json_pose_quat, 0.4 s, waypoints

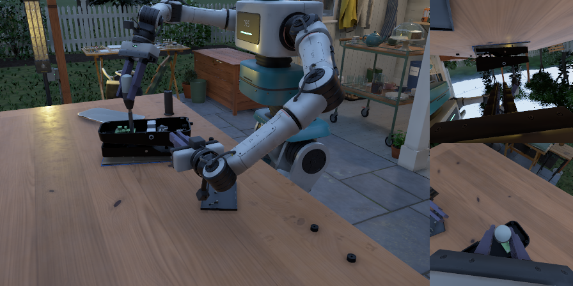R 576 67 988, 39 31 -87, 62 -79 0, 37. L 462 266 907, 17 -98 0, 98 17 0, 10. Base. Camera 646 1205 1282, -28 -88 -38, -95 30 0
{"right": {"position": [0.576, 0.067, 0.988], "rotation": [0.083, -0.913, -0.315, -0.244], "gripper": 0.037}, "left": {"position": [0.462, 0.266, 0.907], "rotation": [0.542, 0.454, 0.541, -0.455], "gripper": 0.010}, "base": [0.000, 0.000, 0.000]}

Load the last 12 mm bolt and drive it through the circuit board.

{"right": {"position": [0.576, 0.066, 0.983], "rotation": [0.085, -0.912, -0.320, -0.243], "gripper": 0.027}, "left": {"position": [0.462, 0.265, 0.907], "rotation": [0.542, 0.456, 0.540, -0.454]}}
